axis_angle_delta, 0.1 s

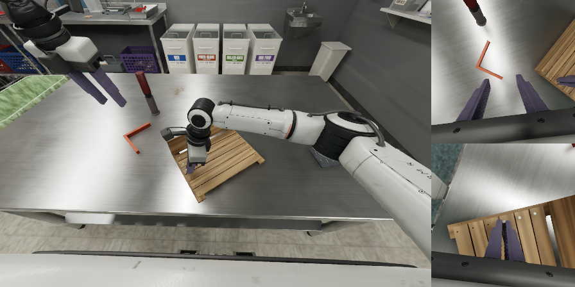R 409 107 33, -7 25 -97, 97 23 -1, 6. L 514 329 255, 20 -4 -98, -17 -98 1, 56. Base. Head 2 51. Camera 146 2 511, 63 2 -78, 3 -100 0

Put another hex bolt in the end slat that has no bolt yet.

right position: 0.2 -0.1 -0.1; rotation: -0.10 -0.96 -0.27 0.3; gripper: 0.0
left position: 0.0 0.0 0.0
base: 0.0 0.0 0.0
head: -0.1 0.0
